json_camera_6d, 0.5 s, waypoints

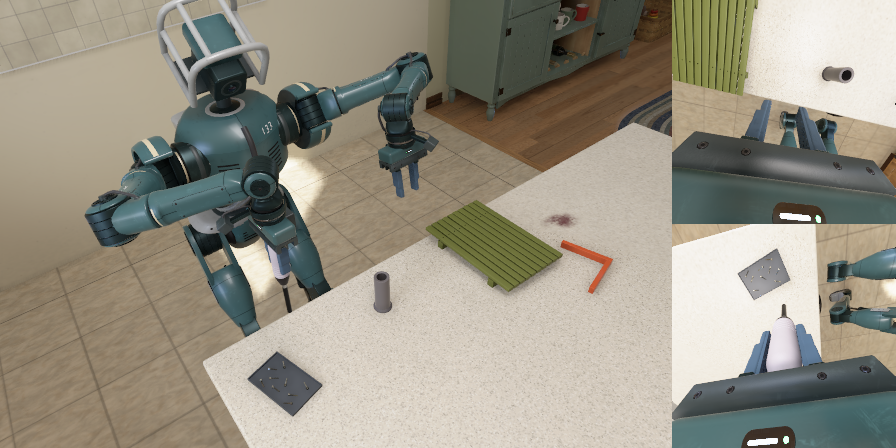R -115 77 1034, 8 77 64, -58 -48 66, 33. L 175 -88 1255, 19 83 52, -81 43 -39, 36. Base. Camera 1010, -9 -77 -64
{"right": {"position": [-0.115, 0.077, 1.034], "rotation": [-0.810, 0.424, -0.405, -0.581, -0.482, 0.656], "gripper": 0.033}, "left": {"position": [0.175, -0.088, 1.255], "rotation": [0.550, 0.349, -0.759, -0.815, 0.426, -0.394], "gripper": 0.036}, "base": [0.000, 0.000, 0.000]}

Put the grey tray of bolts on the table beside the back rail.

{"right": {"position": [-0.115, 0.076, 1.034], "rotation": [-0.810, 0.424, -0.405, -0.581, -0.481, 0.657], "gripper": 0.000}, "left": {"position": [0.175, -0.088, 1.256], "rotation": [0.550, 0.349, -0.759, -0.815, 0.425, -0.395], "gripper": 0.036}, "base": [0.000, -0.001, -0.084]}
